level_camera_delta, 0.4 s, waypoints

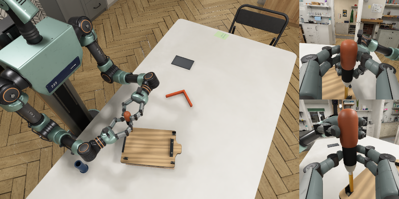R -156 877 458, 76 -1 65, 65 1 -76, 22, tips 0 -19 145, 12 21 146, -12 21 146. L -148 829 466, -49 4 -87, -87 -1 49, 27, tips 0 21 145, 12 -23 146, -12 -23 146. Base. Camera 1088, -4 83 56, 100 5 0

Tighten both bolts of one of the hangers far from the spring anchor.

R500504500500500500486t500531483i500474488m500473488 L500504501500500500485t500468484i500526490m500528488 B500500500
